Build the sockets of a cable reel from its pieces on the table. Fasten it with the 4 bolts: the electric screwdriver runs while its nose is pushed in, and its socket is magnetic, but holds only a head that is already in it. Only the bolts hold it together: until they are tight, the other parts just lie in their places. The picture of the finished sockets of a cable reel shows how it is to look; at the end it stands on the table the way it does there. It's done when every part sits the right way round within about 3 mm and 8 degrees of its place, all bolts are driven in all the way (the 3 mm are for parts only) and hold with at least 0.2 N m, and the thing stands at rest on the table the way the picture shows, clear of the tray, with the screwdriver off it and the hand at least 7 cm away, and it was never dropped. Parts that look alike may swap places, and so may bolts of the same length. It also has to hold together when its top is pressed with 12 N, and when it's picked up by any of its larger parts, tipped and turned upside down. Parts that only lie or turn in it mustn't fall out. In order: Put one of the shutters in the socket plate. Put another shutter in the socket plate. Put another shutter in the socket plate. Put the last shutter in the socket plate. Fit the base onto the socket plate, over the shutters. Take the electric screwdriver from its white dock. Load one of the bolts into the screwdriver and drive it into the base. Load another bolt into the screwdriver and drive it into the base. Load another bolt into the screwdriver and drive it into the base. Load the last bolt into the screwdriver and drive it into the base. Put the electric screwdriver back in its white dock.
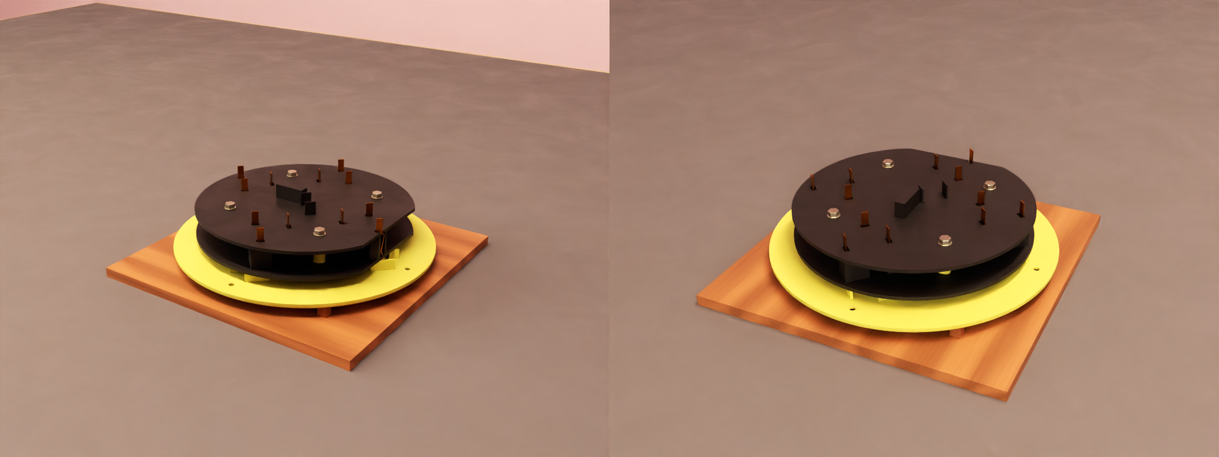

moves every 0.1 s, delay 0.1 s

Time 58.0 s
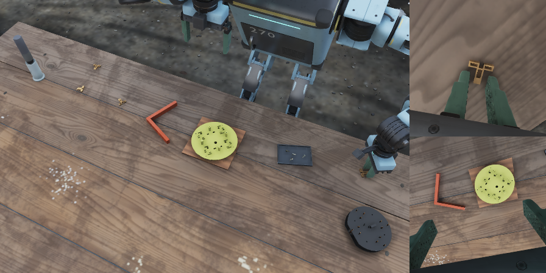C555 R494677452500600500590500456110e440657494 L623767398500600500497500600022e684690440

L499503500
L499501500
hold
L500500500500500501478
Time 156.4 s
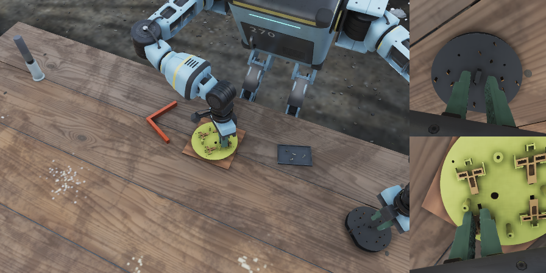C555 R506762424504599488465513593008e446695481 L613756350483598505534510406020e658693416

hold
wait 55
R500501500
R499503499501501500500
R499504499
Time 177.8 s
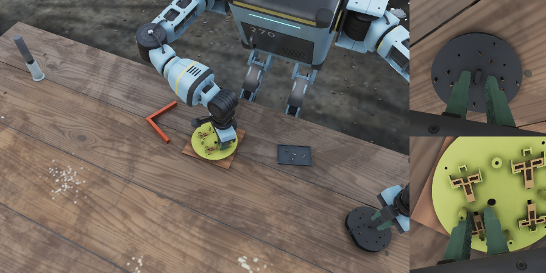C555 R504765425500600500465500594017e450696478 L613756350483598505534510406020e658693416

R500493500 L499507500
R499487500 L499510500
R496482502 L498511500
R490479506e489485507 L498509500
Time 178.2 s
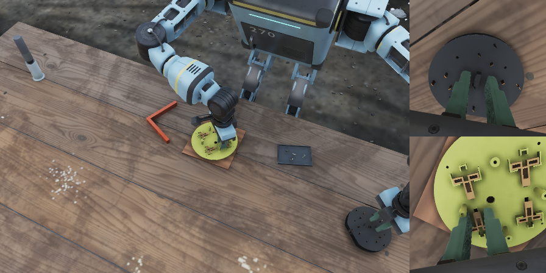C555 R504762425500600500465500594017e450695478 L613758350483598505534510406020e658694416

R482479511 L499505500500500500480
R472480517
R466481521
R462485525 L500500500
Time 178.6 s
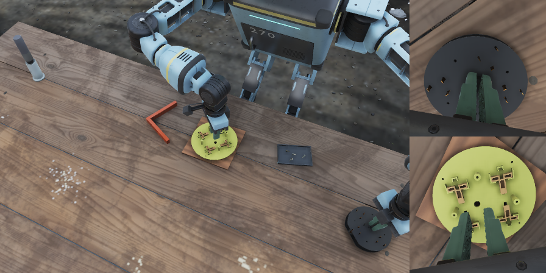C555 R496752429500600500465500594017e443689484 L612761350483598505534510406005e657695415

R459487526
R458488527 L500500500
R458491527e477492541
R458493527
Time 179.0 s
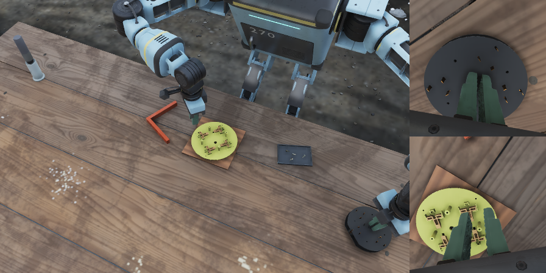C555 R479746440500600500465500594017e430686500 L612761350483598505534510406005e657695415

R460495525
R466497522
R473498518
R482499512
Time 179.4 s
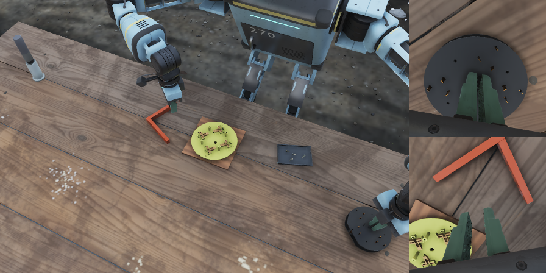C555 R461744451500600500465500594017e422684517 L612761350483598505534510406005e657695415

R490499506
R496500502
hold
hold
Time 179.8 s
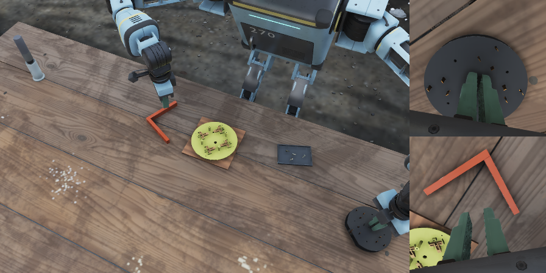C555 R456743454500600500465500594017e421685523 L612761350483598505534510406005e657695415

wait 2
L500499500
L500494500
L500487500
L500479500
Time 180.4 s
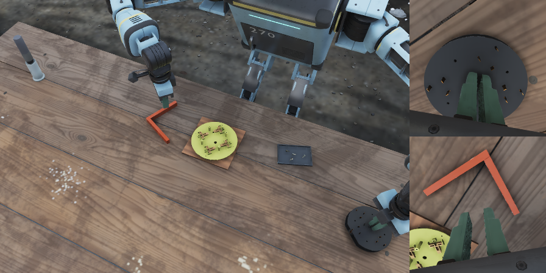C555 R456743454500600500465500594017e421685523 L612760350483598505534510406005e657695415

L500473500
L500476500
L500483500
L500491500
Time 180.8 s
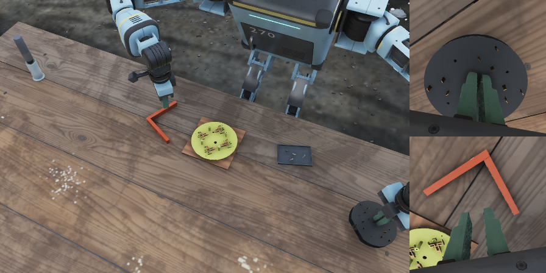C555 R456743454500600500465500594017e421685523 L612750350483598505534510406005e658692416

hold
hold
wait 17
B500499500
B500496500
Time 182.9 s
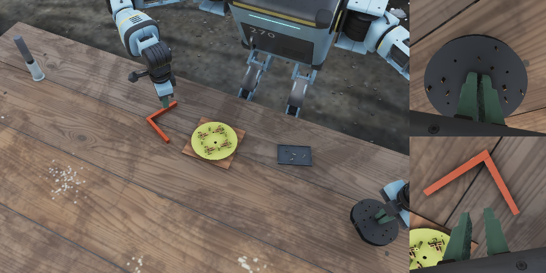C555 R456743454500600500465500594017e421685523 L612748350483598505534510406005e658691416

B500490500
B500483500
R498500501 B500477500
B500472500
